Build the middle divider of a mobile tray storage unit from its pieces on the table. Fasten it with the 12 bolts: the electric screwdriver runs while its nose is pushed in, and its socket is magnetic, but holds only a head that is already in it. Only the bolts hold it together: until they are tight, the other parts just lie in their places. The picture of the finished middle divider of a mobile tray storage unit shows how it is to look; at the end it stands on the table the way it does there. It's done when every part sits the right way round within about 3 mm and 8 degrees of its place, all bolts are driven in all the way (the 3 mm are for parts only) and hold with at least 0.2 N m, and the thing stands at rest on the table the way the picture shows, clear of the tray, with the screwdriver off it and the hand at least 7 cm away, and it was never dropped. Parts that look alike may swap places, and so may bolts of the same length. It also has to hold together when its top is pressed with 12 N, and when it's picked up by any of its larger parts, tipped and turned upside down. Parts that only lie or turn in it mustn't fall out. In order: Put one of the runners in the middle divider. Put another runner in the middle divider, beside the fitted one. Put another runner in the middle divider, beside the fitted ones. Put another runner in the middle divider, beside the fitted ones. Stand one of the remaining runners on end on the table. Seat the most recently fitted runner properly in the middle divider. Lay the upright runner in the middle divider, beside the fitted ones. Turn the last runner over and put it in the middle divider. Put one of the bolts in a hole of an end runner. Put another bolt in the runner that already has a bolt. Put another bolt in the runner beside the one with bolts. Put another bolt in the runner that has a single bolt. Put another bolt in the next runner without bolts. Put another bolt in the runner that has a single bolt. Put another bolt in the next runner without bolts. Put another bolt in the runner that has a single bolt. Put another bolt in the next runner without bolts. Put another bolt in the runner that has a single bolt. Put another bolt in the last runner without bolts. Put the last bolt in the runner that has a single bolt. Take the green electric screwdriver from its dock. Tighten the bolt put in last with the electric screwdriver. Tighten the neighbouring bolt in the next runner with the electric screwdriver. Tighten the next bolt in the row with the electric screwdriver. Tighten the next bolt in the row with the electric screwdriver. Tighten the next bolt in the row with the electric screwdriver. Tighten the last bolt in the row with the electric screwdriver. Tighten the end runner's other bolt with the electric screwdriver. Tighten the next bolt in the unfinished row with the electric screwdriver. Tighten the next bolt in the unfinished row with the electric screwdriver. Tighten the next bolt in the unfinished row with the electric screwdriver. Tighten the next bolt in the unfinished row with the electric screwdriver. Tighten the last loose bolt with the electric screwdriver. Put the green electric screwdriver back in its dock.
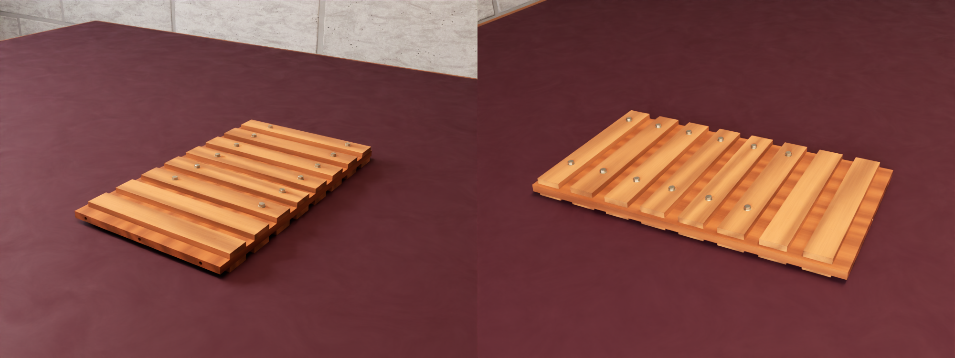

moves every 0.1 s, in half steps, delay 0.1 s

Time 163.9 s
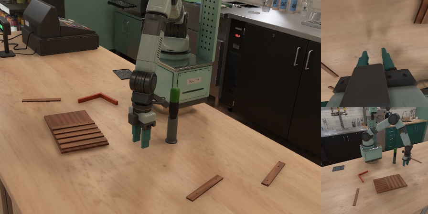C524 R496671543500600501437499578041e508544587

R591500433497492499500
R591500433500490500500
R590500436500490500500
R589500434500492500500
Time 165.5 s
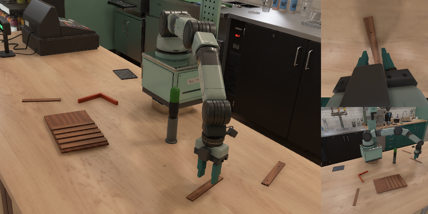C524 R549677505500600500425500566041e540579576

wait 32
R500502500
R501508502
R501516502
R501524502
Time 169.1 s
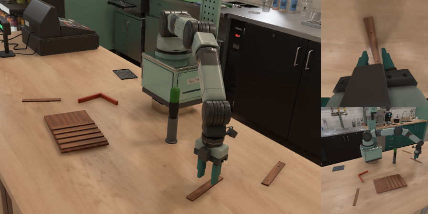C524 R549677505500600500425500566041e539579576

R501528502
R499530503
R500522500
R500514500
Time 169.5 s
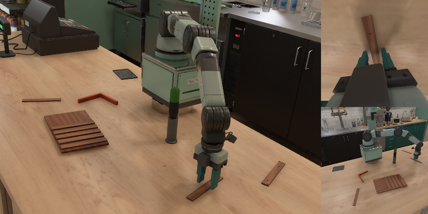C524 R549683505500600500425500566041e540584575

R500506500
R500502500
R500502500500498500469
R500500500
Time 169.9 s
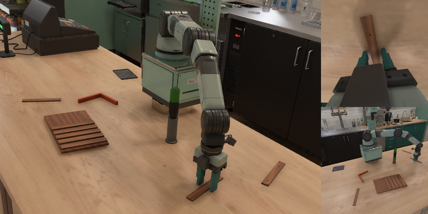C524 R549685505500600500425500566041e539585575

hold
hold
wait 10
R500496500
R500490500
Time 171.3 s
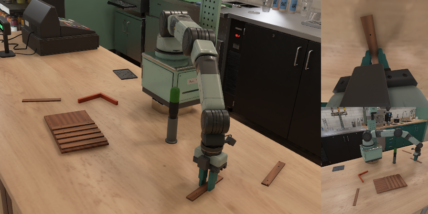C524 R549685505500600500425500566023e539585575

R498482504
R492472507500502500500
R480468517
R465468527500504500500
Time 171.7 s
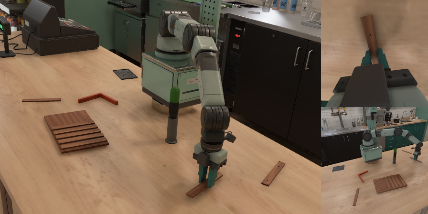C524 R549681506500600500425500566023e539581576

R445474544502504499500
R427480554502506499500
R415486561500508500500
R411488566500508500500
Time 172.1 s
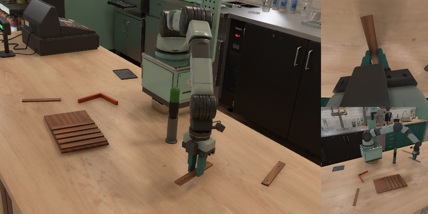C524 R538676514500600500427500568023e534566577

R411492566501508502500
R409494567503508501500
R412496567502508499500
R413496569500508500500
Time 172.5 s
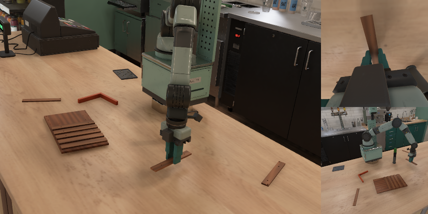C524 R520674527500600500431500572023e524554581

R413496569500508500500
R413496565500508500500
R409498567501508502500
R410502568501508502500
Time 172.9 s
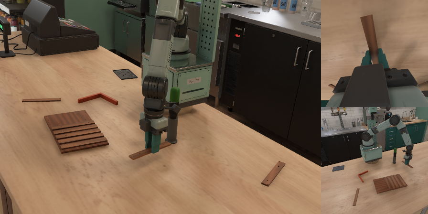C524 R502673541500600499435501576023e512546585

R410502568502508499500
R410500568502508499500
R409498567500508500500
R409498567501508502500
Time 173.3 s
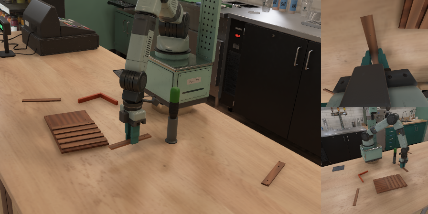C524 R483674555500600500440500580023e498542590

R413500565500508500500
R412500567500508500500
R411500566500508500500
R413500565501508502500
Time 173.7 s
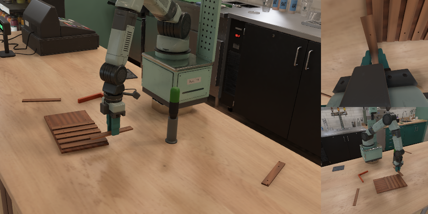C524 R465673569500600500444500583023e483541598

R409498567501508502500
R409496567500508500500
R411496566500508500500
R411498566500506500500
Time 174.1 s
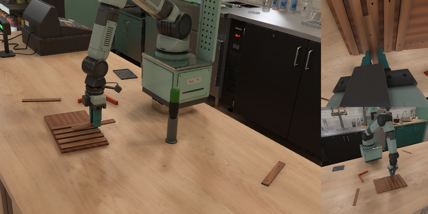C524 R446673583500600500449500586023e470540607

R414504564500506500500
R418508562500508500500
R435512552
R452516537501504502500
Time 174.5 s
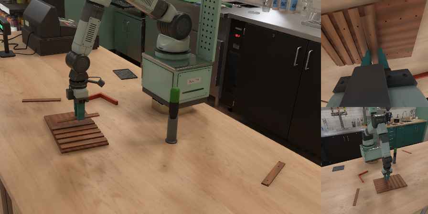C524 R429674596500600500453500589023e459542618

R471518522
R485518511
R496512505
hold
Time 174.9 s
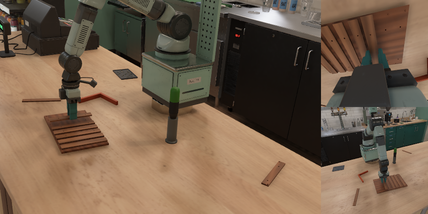C524 R422677601500600500455500589023e454546621

hold
hold
hold
R499500498499500498500
hold
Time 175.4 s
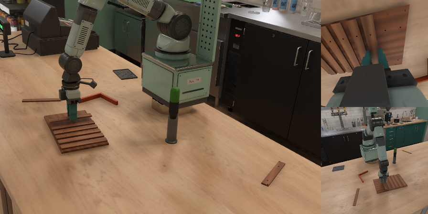C524 R422678601500600500455500589023e454546621

R500500500
hold
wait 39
R500504500
R500506500
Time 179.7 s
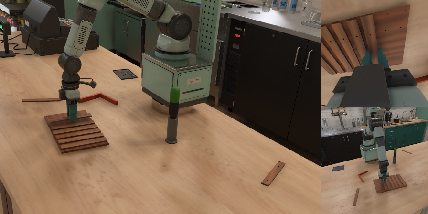C524 R422678601500600500455500589023e453546621

R500508500
R500510500
R500514500
R501512502
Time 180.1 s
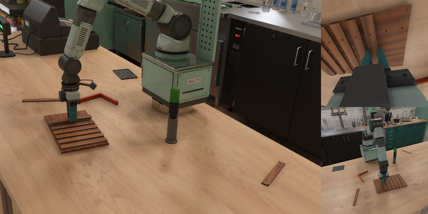C524 R422680601500600500455500589023e453548621

R501510502
R500506500
R500504500
R500502500
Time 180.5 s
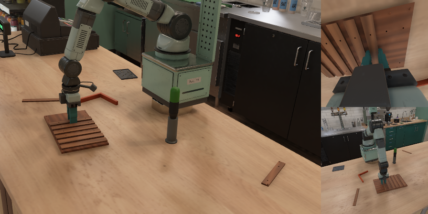C524 R422681601500600500455500589023e452549621

hold
R500502500
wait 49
R500502500500500500514
R500502500500500500504
hold
hold
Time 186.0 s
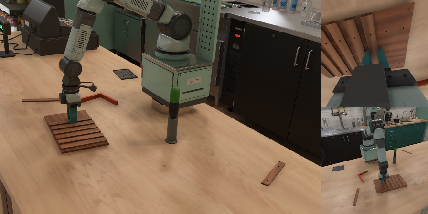C524 R422682601500600500455500589032e452549620

hold
hold
hold
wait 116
R498498501
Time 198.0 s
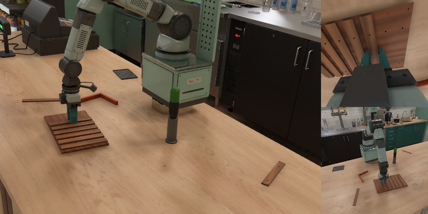C524 R422682601500600500455500589027e452549620

R499494503
R499484503
R498474501
R497466502
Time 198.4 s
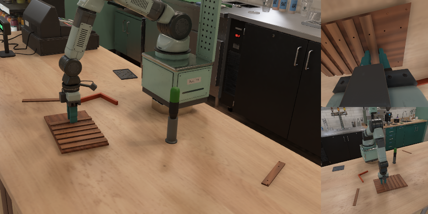C524 R422680602500600500455500589027e452548621

R490464510498502504500
R479466524494504510506
R463472544493506516500
R449480560490508522508
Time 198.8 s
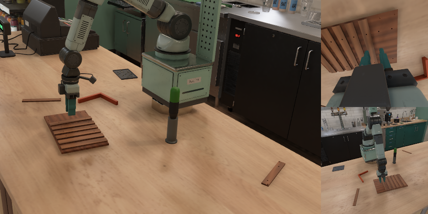C524 R419673605495600497457500590033e454542624

R436490577488512528500
R431496584486514531504
R429494585487512533500
R428490583488512535500
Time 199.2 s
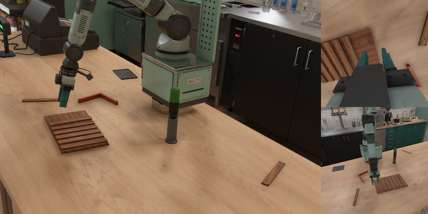C524 R406671621475596490464501593042e451539636

R426490584490512534500
R429490585490512534500
R431488589490512534500
R435488587490512534500
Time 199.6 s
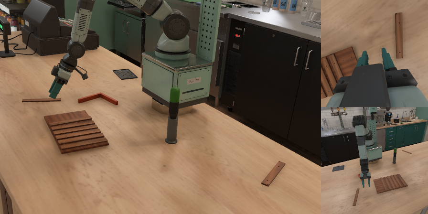C524 R391668638452587486472500596042e445540652

R438494580493512532500
R444502572496510528500
R457512553496508521500
R471514533496506514500
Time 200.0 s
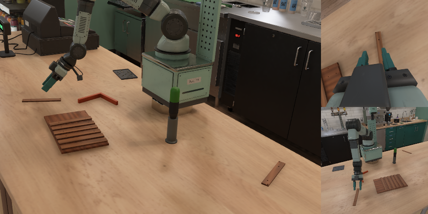C524 R379668654434574486480500598042e441545665

R487514514498502508500
R497512506
hold
hold
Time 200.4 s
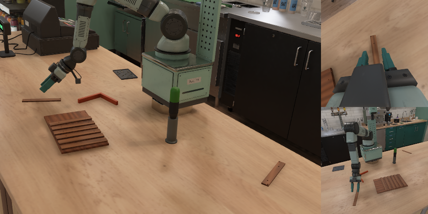C524 R376670657430570486481500598042e439550669

hold
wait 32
R497504499
R497510499
R494520497
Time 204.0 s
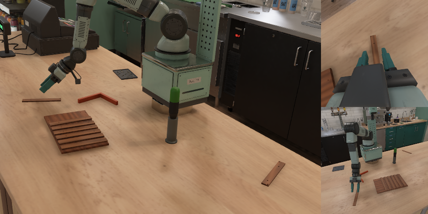C524 R376671657430570487481500598042e438550668

R488528495
R485536495
R488536495
R492534498
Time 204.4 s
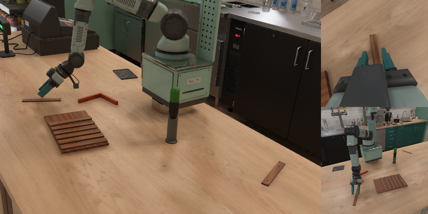C524 R373677656430571486481500598042e436556668

R495526499
R497518499
R500510500
hold
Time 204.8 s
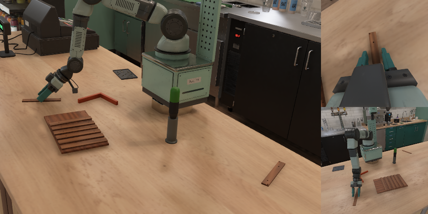C524 R373682656430571487481500598042e434561667

hold
R500498500500500500468
hold
R500500500
hold
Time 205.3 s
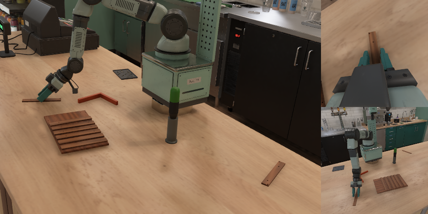C524 R373682656430571487481500598028e434561667

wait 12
R500498500
R500492500
R499480498
R499468498501500497500
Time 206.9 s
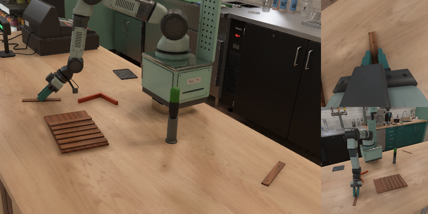C524 R373681656430571487481500598023e434561667

R503458498500500493500
R506450499502500487500
R511448496504500479500
R517448493506500471500
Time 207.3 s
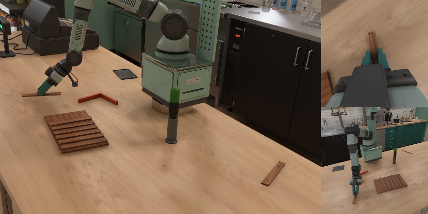C524 R373673656434574487481500598023e437552667

R522452490508500465500
R523458489507500461500
R525468488508500458500
R524478490508500458500
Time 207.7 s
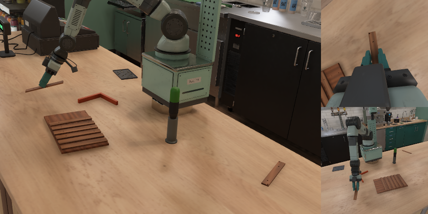C524 R377664654452587491481500598023e444540665

R526488489508500458500
R526496489507500461500
R527500487507500461500
R525502488508500458500
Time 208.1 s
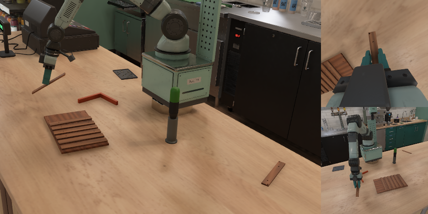C524 R383661652479598496481500598023e445539663

R526502489508500458500
R528502488508500458500
R528500488508500458500
R529500490506500459500
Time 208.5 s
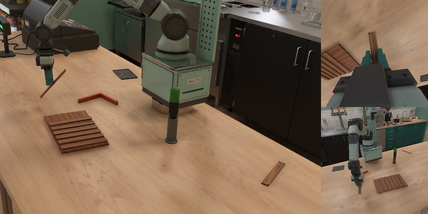C524 R388661649508600502481500598023e441546660

R527500491506500459500
R526502489509500460500
R526502489509500460500
R526500489509500460500
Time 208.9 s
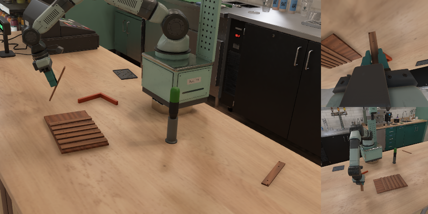C524 R394661647536593507481500598023e436557657

R526500489506500459500
R523504489506500462500
R520510491505500469500
R514516492505500476500
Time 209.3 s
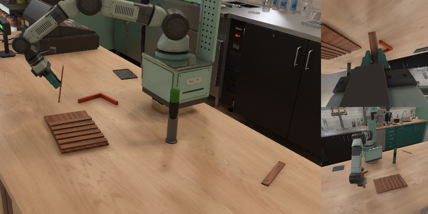C524 R399661645560579511481500598023e432572653

R509518495503500485500
R506518499
R503512501
R500506500
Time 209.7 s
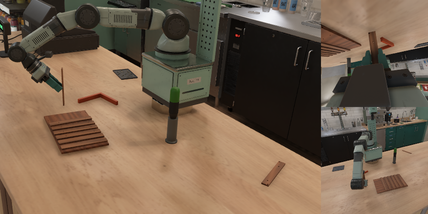C524 R401664644569571513481501598023e431584651

hold
hold
hold
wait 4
R500500500502500499500
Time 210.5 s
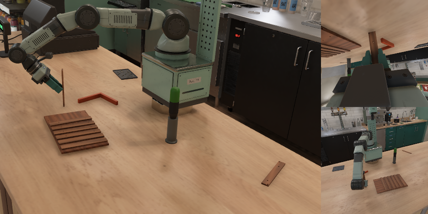C524 R401665644569571513481501598023e431584651

R500502500
R500504500
R500506500
hold
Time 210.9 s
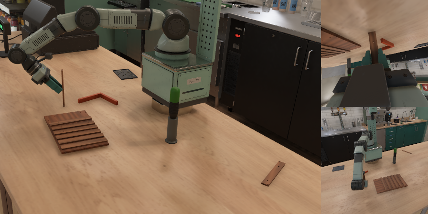C524 R401665644569571513481500598023e431585651

R500504500
hold
hold
R500502500
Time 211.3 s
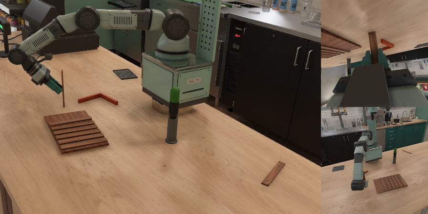C524 R401666644570571513481500598023e431586651

hold
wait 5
R500502500500500500521
hold
hold
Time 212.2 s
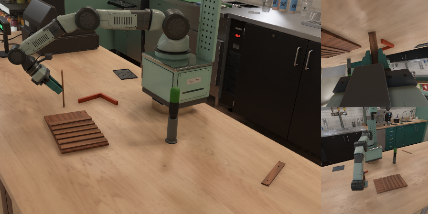C524 R401666644570570513481500598023e431587651

hold
hold
hold
hold
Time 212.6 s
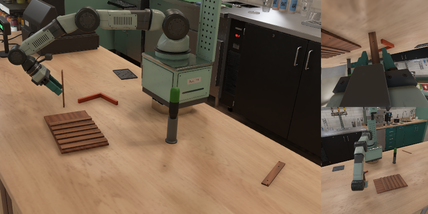C524 R401666644570570513481500598044e431587651

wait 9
R501494502498500508500
R503486501497500515500
R504476502495500524500
R505472501493500532500
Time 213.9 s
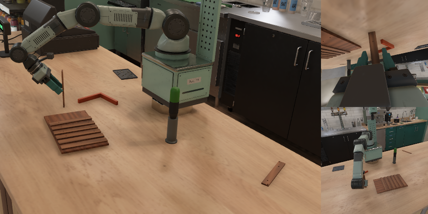C524 R401665644566574513481500598044e431580652

R506466503493500539500
R507468500493500539500
R505476501493500539500
R505482501493500539500
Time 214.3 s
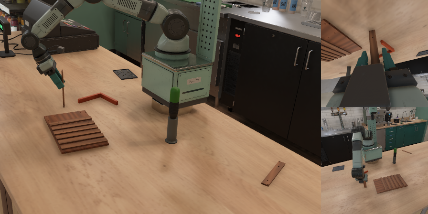C524 R402659644546588509481500598044e437555654

R504488502493500539500
R503494501493500539500
R502496499493500539500
R502498499493500539500
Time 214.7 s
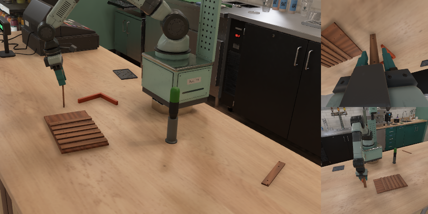C524 R403657645520598504481500598044e445539656

R502498499493500539500
R502498499493500539500
R500498500493500539500
R501498502493500539500
